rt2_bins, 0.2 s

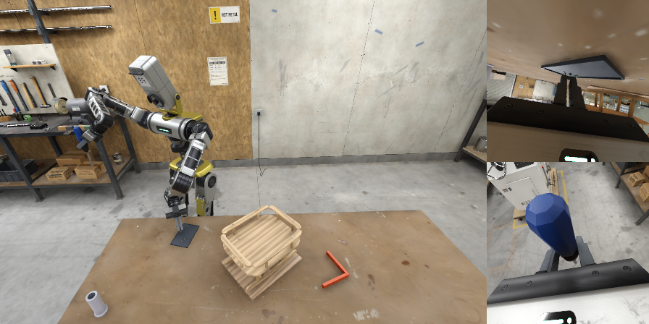R 403 -305 438, 43 -67 -60, -84 -54 0, 32. L 331 234 34, 49 66 -56, -81 59 0, 6. Base. Camera 880 1003 944, -72 -47 -51, -52 85 -4

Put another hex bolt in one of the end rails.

0 128 128 128 128 128 128 204 134 135 147 123 121 142 255 128 128 128
